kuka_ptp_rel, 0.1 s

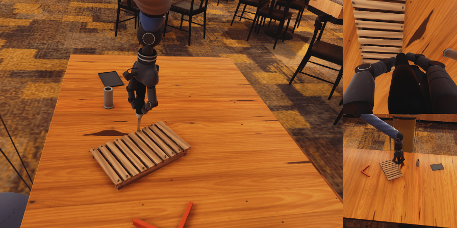R joints 89 19 -116 99 -64 -2 51, 687 -10 150, -5 1 -100, -48 88 3, 15, tips 0 -19 174, 15 23 178, -15 14 175. Torso joints 877. Base. Camera 592 -812 708, 20 79 -58, 98 -18 10

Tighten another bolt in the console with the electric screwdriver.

PTP_REL {A1 -3.79, A2 1.61, A3 5.90, A4 -0.55, A5 -5.01, A6 -2.66, A7 -1.85}
GRIP(0.3)
SET_torso({t1 -1.1})
